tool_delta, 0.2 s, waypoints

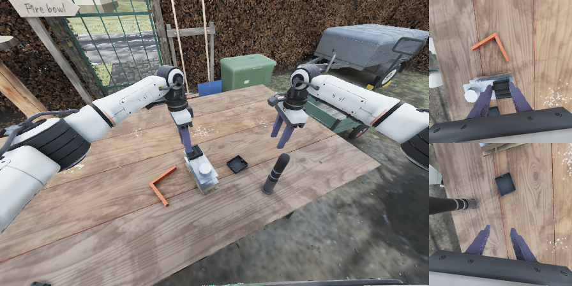R 264 432 433, 0 100 0, -10 0 99, 56. L -113 430 401, 5 99 -11, -44 12 89, 48. Base. Head -3 46. Camera 591, 0 72 69, 100 0 0

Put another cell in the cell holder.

R500500500 L498502513500499494495 B500500500 E501500
